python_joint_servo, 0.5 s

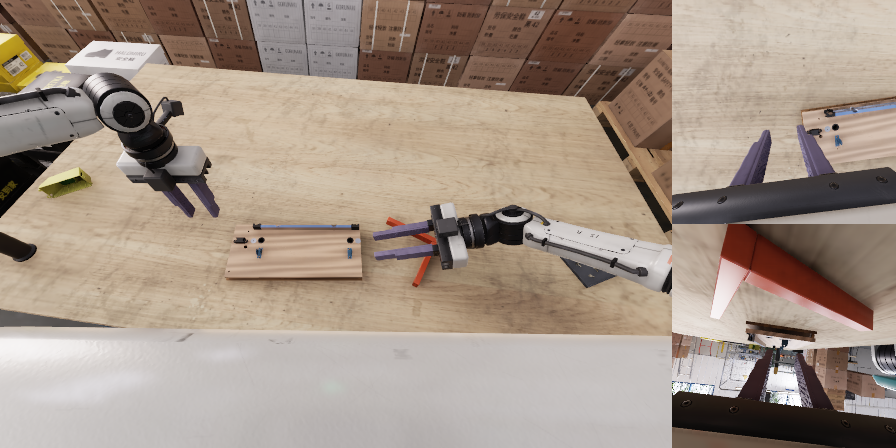R joints 47 53 -86 85 -24 48 -116, 401 -93 64, -1 94 -34, -100 -1 0, 37. L joints 84 57 -99 100 84 -77 -135, 460 300 108, 0 0 -100, 1 -100 0, 44. Torso joints 394. Base. Camera 138 1 588, 52 1 -86, 1 -100 0
right.servo_j([0.813, 0.925, -1.506, 1.485, -0.425, 0.831, -2.026])
right.gripper.move(0.037)
left.servo_j([1.466, 0.987, -1.724, 1.741, 1.469, -1.341, -2.359])
left.gripper.move(0.044)
torso.move(0.394)
base.move(0.000, 0.000, 0.000)

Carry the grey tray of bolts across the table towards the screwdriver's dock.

right.servo_j([0.808, 0.974, -1.508, 1.553, -0.429, 0.754, -1.997])
left.servo_j([1.466, 0.988, -1.724, 1.743, 1.469, -1.341, -2.358])
